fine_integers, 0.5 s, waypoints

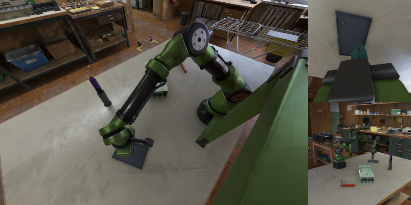R 176 440 52, 1 -8 -100, 74 -67 6, 6. Camera 31 449 536, 41 -41 -81, -71 -71 0
17622,44001,5166,28056,12342,-332,620

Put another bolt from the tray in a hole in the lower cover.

28843,29438,12611,21643,13689,-2810,10
